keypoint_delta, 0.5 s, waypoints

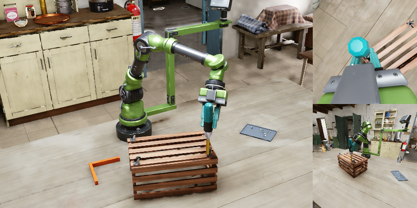R 154 701 1186, -21 80 -56, -94 0 34, 29. Camera 981, -2 46 89, 100 4 0

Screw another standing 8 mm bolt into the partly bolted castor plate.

R500504500473500509527500490
